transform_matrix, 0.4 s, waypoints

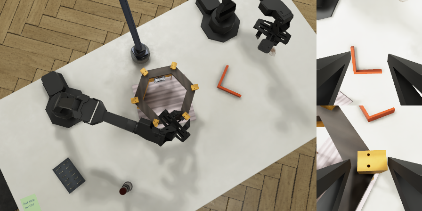R 422 -1 205, -17 68 -71, 97 24 0, 44. L 309 469 269, -1 -1 -100, 87 50 -1, 44. Camera 515 -192 1414, -16 10 -98, 50 87 0
right matrix: -0.168 0.971 -0.169 0.422 0.690 0.238 0.683 -0.001 0.704 -0.002 -0.710 0.205; gripper: 0.044
left matrix: -0.500 0.866 -0.006 0.309 0.866 0.500 -0.008 0.469 -0.004 -0.010 -1.000 0.269; gripper: 0.044

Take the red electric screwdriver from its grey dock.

right matrix: -0.172 0.972 -0.157 0.431 0.685 0.233 0.690 -0.026 0.708 0.011 -0.706 0.235
left matrix: -0.500 0.866 -0.007 0.309 0.866 0.499 -0.008 0.469 -0.003 -0.010 -1.000 0.268
